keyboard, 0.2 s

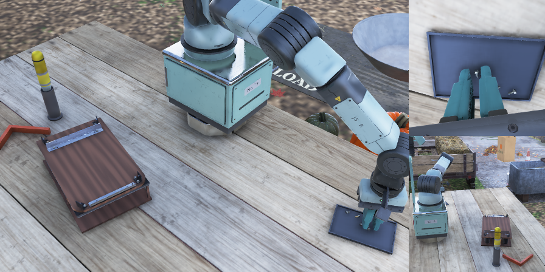R 389 840 644, -1 100 0, -98 -1 18, 13. Camera 871, -1 66 75, 100 1 0

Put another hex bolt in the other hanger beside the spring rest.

> a2 f8 s8
